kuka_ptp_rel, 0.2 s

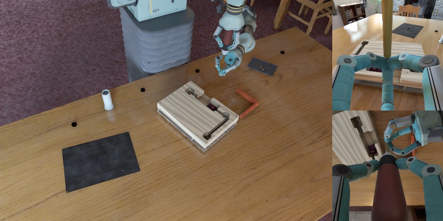R joints 120 -6 -109 62 -86 103 150, 516 93 332, 2 1 -100, 50 86 2, 26, tips 0 -22 145, 22 11 146, -14 9 143. L joints 33 49 -45 110 -74 30 -124, 512 91 180, 41 -90 -12, -76 -41 50, 0, tips 0 8 133, 7 -4 133, -7 -4 133. Torso joints 331. Base. Camera 1208 -554 1002, -56 30 -77, 45 89 1

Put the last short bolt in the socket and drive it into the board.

R: PTP_REL {A1 -0.10, A2 0.03, A3 0.00, A4 0.12, A5 -0.04, A6 -0.13, A7 0.14}
R: GRIP(10.9)
L: GRIP(0.2)
